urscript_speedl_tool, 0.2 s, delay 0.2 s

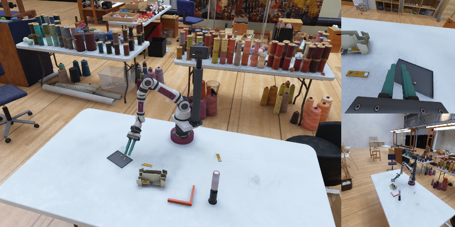R -278 1109 1226, -30 59 -75, -94 -3 35, 15. Camera 1174, 0 55 84, 100 0 0

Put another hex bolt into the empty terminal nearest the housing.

speedl(in_tool([-0.050, 0.039, 0.030, -0.57, -0.11, 0.48]), a=5)
rq_move(207)
